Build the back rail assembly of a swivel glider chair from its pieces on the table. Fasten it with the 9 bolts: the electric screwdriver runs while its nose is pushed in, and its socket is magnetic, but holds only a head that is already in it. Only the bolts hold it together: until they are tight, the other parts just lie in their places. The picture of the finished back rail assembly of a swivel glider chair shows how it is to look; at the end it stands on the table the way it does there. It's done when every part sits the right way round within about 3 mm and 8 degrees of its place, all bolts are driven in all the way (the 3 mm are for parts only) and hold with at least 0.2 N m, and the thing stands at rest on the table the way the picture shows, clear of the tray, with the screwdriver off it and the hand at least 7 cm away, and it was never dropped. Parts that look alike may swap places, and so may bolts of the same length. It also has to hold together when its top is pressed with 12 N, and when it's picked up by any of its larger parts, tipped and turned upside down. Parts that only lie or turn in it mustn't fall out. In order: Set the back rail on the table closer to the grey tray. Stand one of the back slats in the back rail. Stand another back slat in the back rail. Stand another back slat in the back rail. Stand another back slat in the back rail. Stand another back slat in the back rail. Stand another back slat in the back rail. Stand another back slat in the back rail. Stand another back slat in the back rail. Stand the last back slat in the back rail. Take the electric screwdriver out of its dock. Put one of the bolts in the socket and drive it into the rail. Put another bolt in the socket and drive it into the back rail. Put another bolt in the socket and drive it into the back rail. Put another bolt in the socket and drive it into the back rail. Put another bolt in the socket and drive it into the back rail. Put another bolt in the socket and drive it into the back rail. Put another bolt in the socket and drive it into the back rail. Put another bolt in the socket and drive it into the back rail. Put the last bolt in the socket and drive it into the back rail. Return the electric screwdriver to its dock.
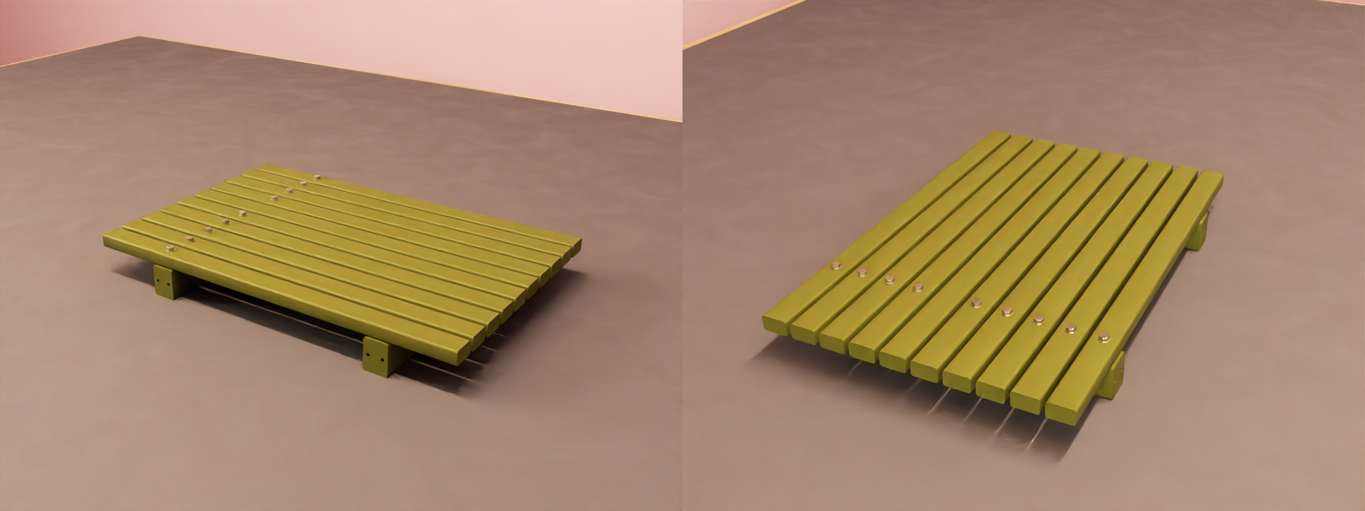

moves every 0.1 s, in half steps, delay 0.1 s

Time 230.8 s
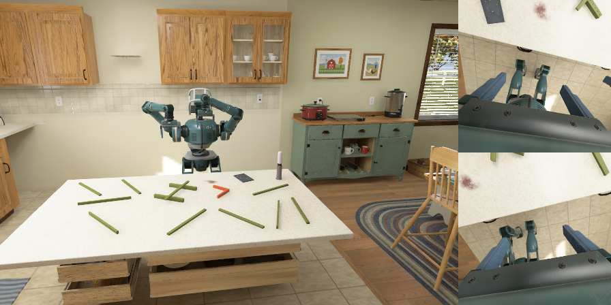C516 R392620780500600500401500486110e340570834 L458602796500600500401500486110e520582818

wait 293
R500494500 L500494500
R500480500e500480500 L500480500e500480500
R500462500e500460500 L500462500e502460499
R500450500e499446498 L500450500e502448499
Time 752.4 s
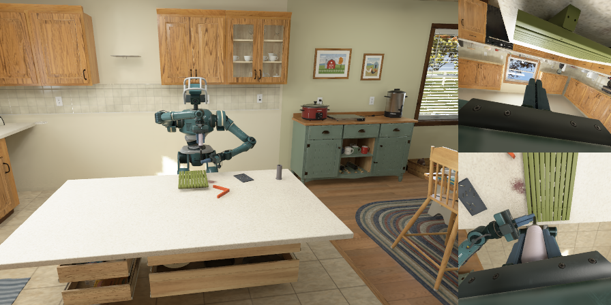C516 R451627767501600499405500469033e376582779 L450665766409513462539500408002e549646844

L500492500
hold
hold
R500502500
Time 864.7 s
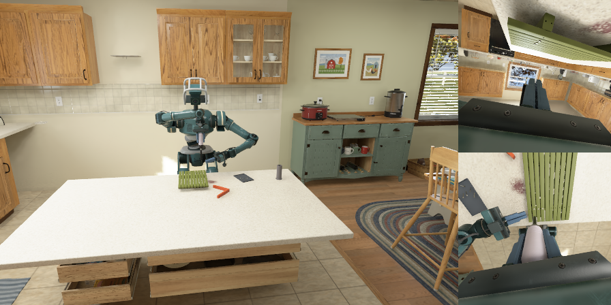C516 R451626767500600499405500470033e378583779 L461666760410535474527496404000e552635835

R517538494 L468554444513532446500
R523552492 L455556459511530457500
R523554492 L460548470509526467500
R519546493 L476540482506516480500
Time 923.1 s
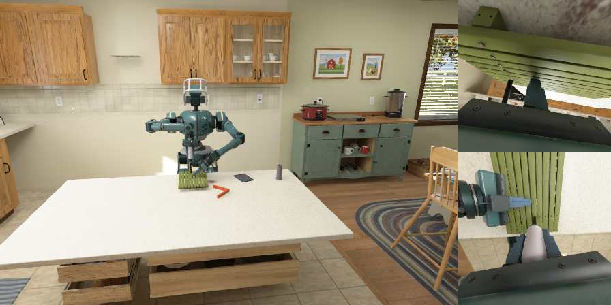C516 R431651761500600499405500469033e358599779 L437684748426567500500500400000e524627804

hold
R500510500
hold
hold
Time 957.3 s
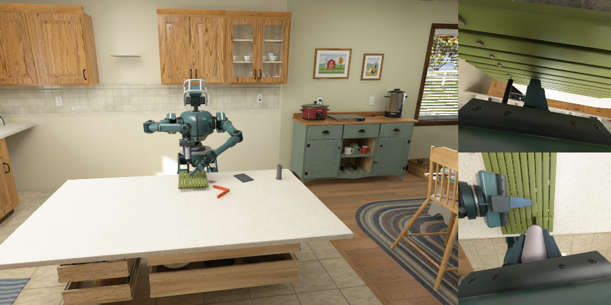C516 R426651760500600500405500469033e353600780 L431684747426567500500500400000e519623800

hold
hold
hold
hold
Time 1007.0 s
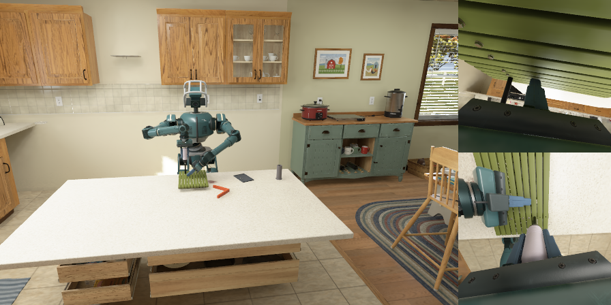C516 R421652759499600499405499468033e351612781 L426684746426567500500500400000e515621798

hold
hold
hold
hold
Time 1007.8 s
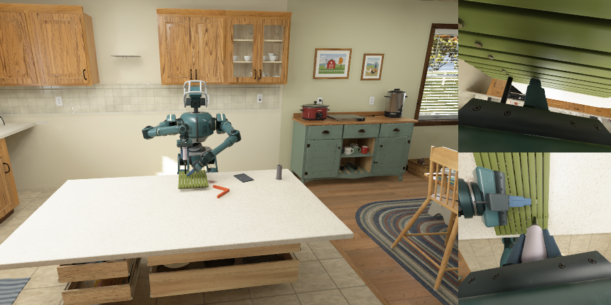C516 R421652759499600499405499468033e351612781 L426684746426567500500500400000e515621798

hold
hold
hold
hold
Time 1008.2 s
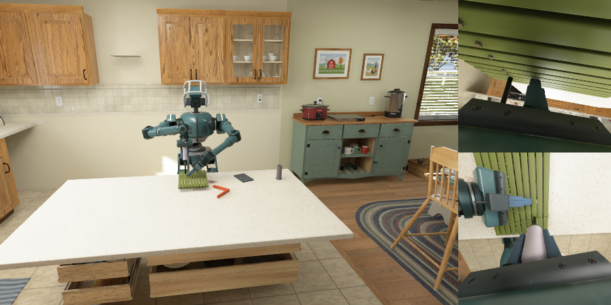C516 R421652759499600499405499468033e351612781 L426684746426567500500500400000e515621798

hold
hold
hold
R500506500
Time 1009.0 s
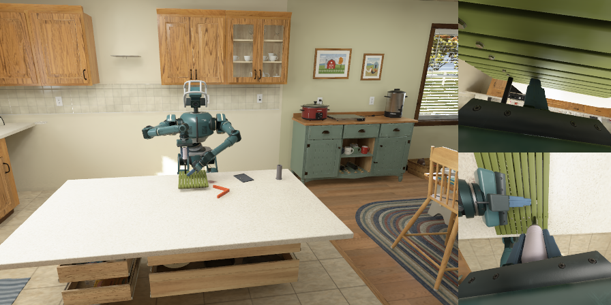C516 R421651759499600499405499468033e351611781 L427684746426567500500500400000e516621798

R503476501e500482500
R502484499 L498494501
R499492498 L496480502
L514466502496504495514
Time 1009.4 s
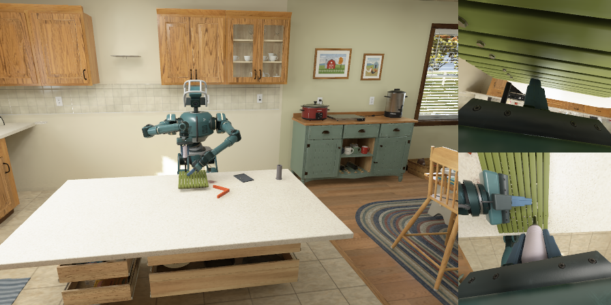C516 R422648759500600499405499468033e351609781 L426682746426567500500500400000e515620798

L544460504486512489511
R505494502 L576470503476522482500
R512490503 L601492500471532476500
R527474505e523472494 L613506501470538472500
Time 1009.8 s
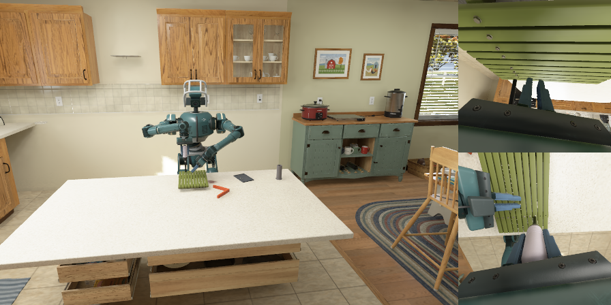C516 R422647759500600499405500469033e352608780 L440676746434575500485486402011e524612800

R544456510e538448491 L614510505471540471500
R561438514 L613508508471542471500
R570430519e565432497 L614506505474544472500
R573426520 L617508506478544471500e536480525
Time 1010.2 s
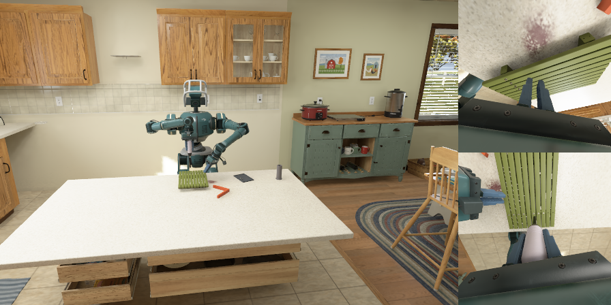C516 R434636762499600500405499468033e362597779 L465678748451587500452473416011e533608806

R570426519e568432509 L617504506480544470500
R563432517e560436512 L616500504480546472500
R551448514 L615504502485548472500
R538460511 L616502500487548471500
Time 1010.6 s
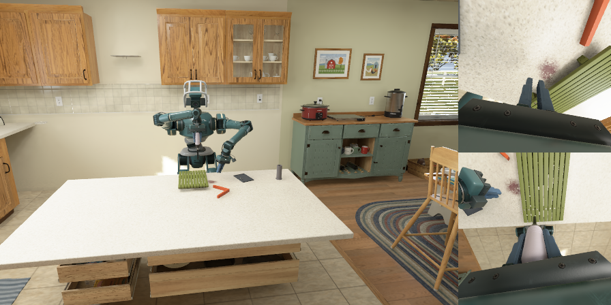C516 R447622766499600499405499469033e376584781 L490679748470595500422476442011e540604811

R526472508 L615504502489548470500
R513482505 L614502503491548471500e520486519
L610500505494548472500
L597508504495544476500
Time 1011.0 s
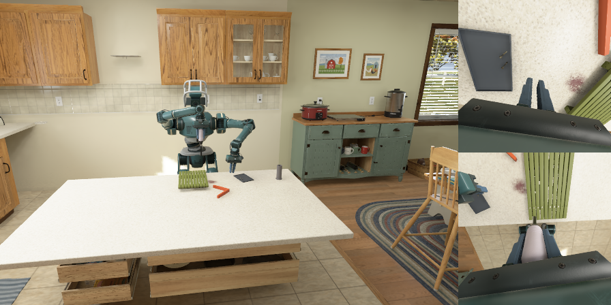C516 R451618767500600499405499469033e379581781 L514679749491600500404491474011e545601816

L576524503498534481500
L549532502500520487500
L520530500
L502522499
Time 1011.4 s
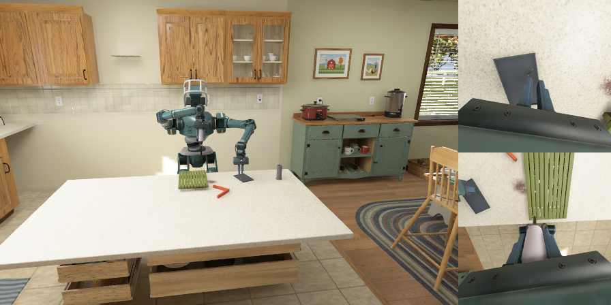C516 R451619767500600499405499469033e379581781 L525685750500600501400500491011e546604816

R500498500
hold
L500500500
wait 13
L499502503500500500489
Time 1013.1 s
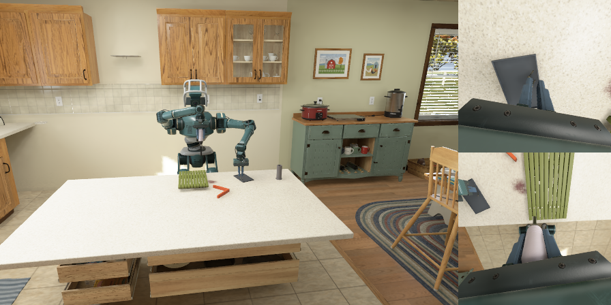C516 R451619767500600499405499469033e379581781 L525686749500600501400501491011e546604816

L500508513
L500516524
L500520529
L498520525
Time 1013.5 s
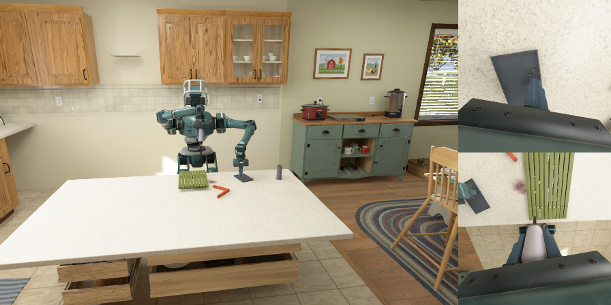C516 R451619767500600499405499469033e379581781 L525689753500600501400501491000e548605818

L499516516
L499512507
L501510502
L501508502
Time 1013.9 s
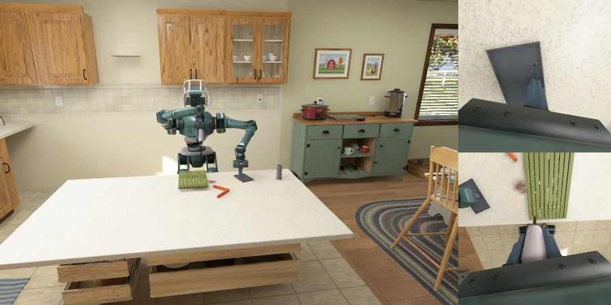C516 R451619767500600499405499469033e379581781 L525692756500600501400501491000e549606819

L502504508
L502504514
L505504520
L506504522
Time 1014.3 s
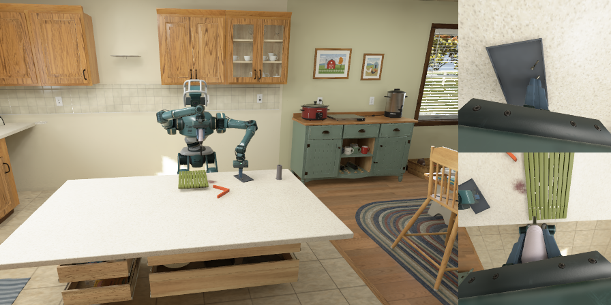C516 R451619767500600499405499469033e379581781 L525692758501600500400501491000e550606821

L505504520
L503500516501500502500
L500494509
L499484498500500500514
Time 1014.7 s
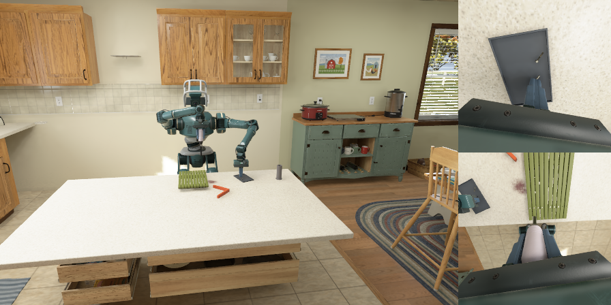C516 R451619767500600499405499469033e379581781 L526692761500600500400500491000e552605824

L499476478500500500511
L498476468
L497482470
L497488479
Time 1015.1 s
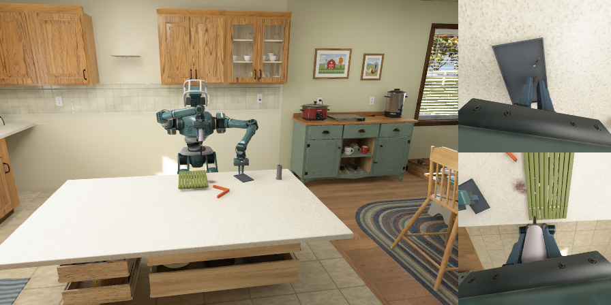C516 R451619767500600499405499469033e379581781 L525687756500600501400500491011e550604821

hold
hold
L500500500
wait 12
L500500500500502500500
L501504502500510500500
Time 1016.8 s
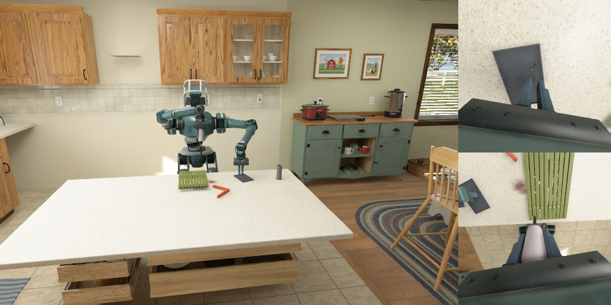C516 R451619767500600499405499469033e379581781 L525686755500600500400500492011e549604820

L500510504500520500500
L500518509499528498500
L498522510499532498500
L500522509500526500500
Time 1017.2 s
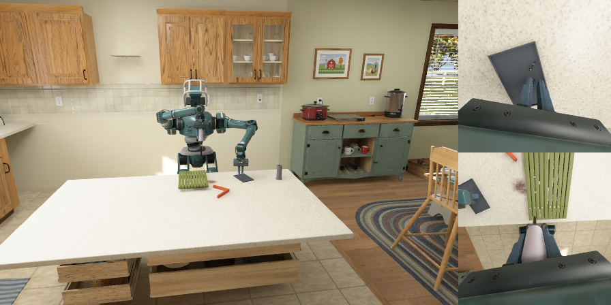C516 R451619767500600499405499469033e379581781 L525690756501600500400501510011e550606821

L498520505500516500500
L499518503500508500500e497502497
L501514502
hold
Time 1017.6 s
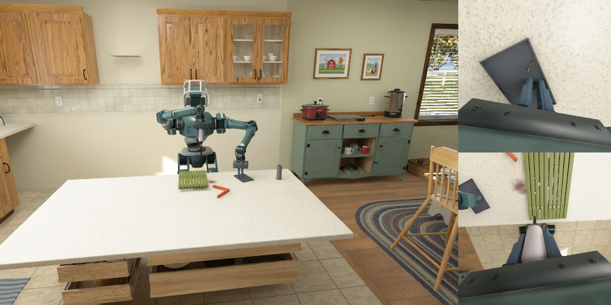C516 R451619767500600499405499469033e379582782 L525694757500600500402500518011e550607820

L500500500
L500500500500498500489
hold
L500500500500500500500
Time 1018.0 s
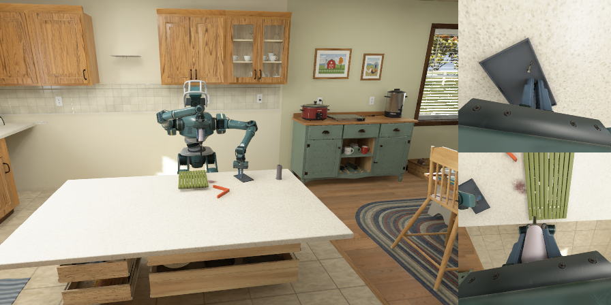C516 R451619767500600499405499469033e379582782 L525694757500600500401500517002e549607820

hold
hold
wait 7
L500486500
L496472502500498500500
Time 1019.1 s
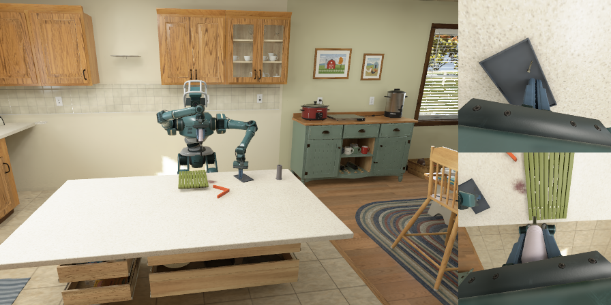C516 R451619767500600499405499469033e379582782 L525693757500600500402500517002e550607820

L483462501497488508500
L466464502495474518500
L449472508494456529500
L434480510491444539500
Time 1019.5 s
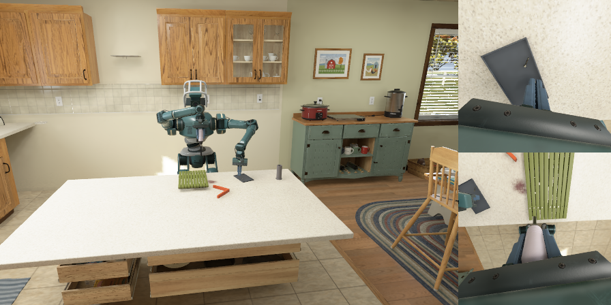C516 R451619767500600499405499469033e379582782 L520686757492600497400492504002e553605824

L428482511495438546500
L425480508500438548500e521510532
L425480508505440550500
L424478511509442553500
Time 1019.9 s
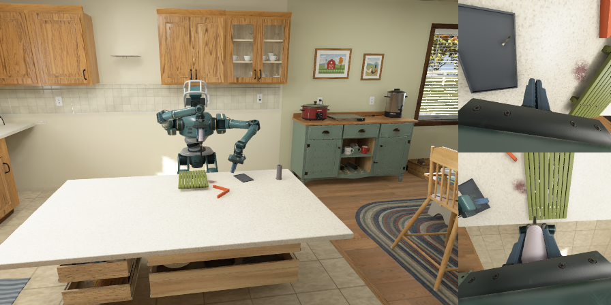C516 R451618767500600499405499469033e379582781 L505682759464592485416461462002e557607831

L427478514513444553500
L426474512517448556500
L426474512521452556500
L426472512525454559500e507520515
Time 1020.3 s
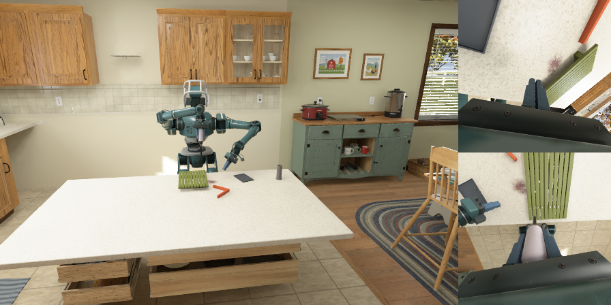C516 R451619767500600499405499469033e379582781 L489677762439575474458442430002e560612836

L427470514527458560500
L430472515530462561500
L432472514533468562500
L432472511535472563500
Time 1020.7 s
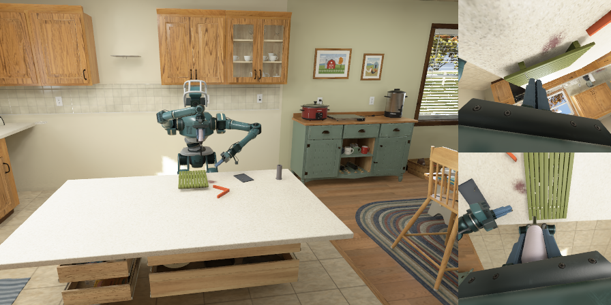C516 R451619767500600499405499469033e379582781 L472670765418546466512455411002e561619839

L433470513537476562500
R500498500 L436472514536480560500
L437478511530488552500
L442486502523492540500
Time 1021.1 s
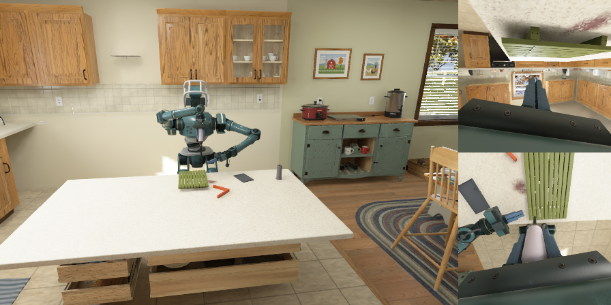C516 R451619767500600499405499469033e379582781 L458665767409519462537490408002e558634840

L454494495514496522500
L468500493
L483500497
hold
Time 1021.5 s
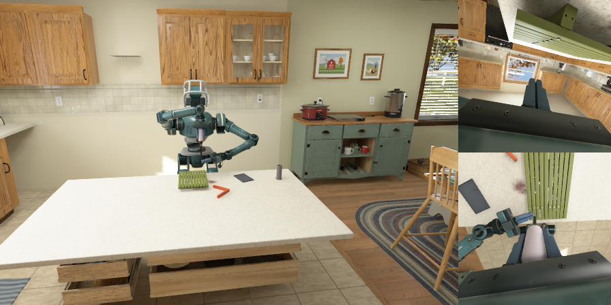C516 R451619767500600499405499469033e379582781 L451664766409512461539500408002e554639837

hold
hold
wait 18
R500508500
R500520500
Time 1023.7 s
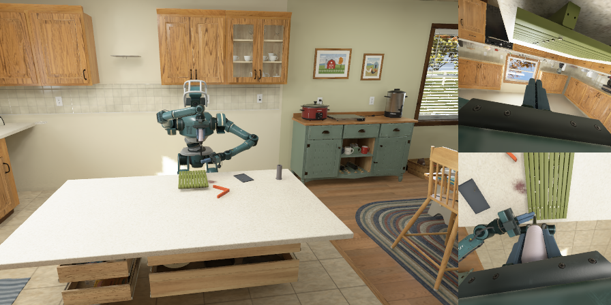C516 R451619767500600499405499469033e379582781 L450664766409512461539500408002e554639837

R502528499
R502528499
R502522499
R499516498 L500498500
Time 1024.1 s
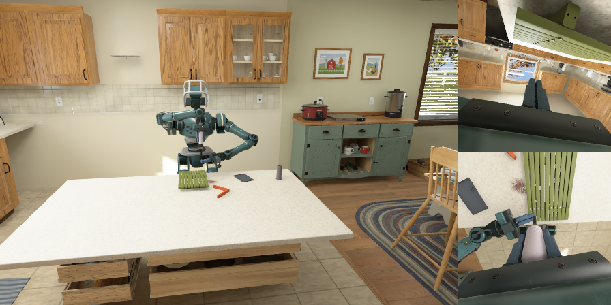C516 R451626766500600499405499469033e379585780 L450664766409512461539500408002e554639837

R498512501
R500510500
R501512502 L500496500499500503500
R503514501
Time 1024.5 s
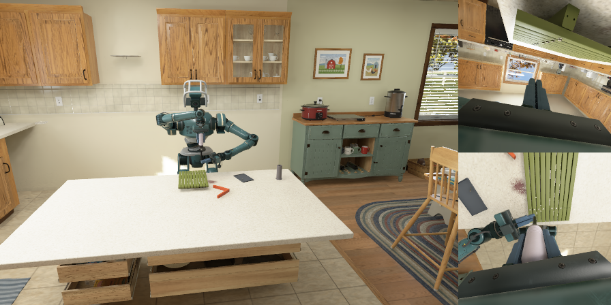C516 R451627766500600499405500469033e378586780 L451665766409513461539500408002e554639837

R501512502
hold
hold
hold
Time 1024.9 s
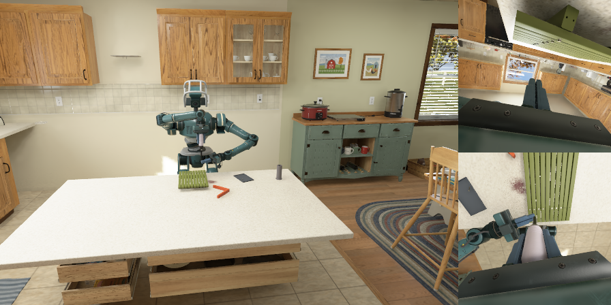C516 R451628767499600499405499469033e379587780 L451664766409512461539500408002e554639837

R502500499
R502494499
R502492499
R500494500
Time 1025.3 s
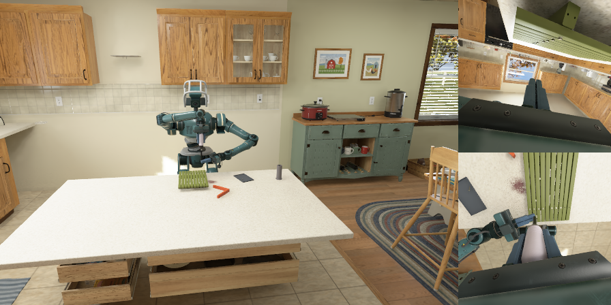C516 R452627767499600500405499469033e379586780 L451664766409512461539500408001e554639837

R500496500
hold
hold
hold
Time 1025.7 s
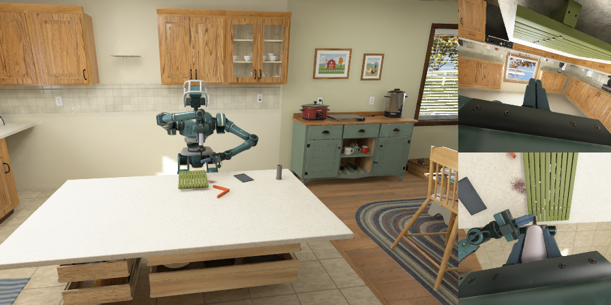C516 R451627767499600500405499468033e379586780 L450664766409512461539500408002e554640838

hold
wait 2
L500502500499500498514
L500502500499500498511
L500500500500500500500
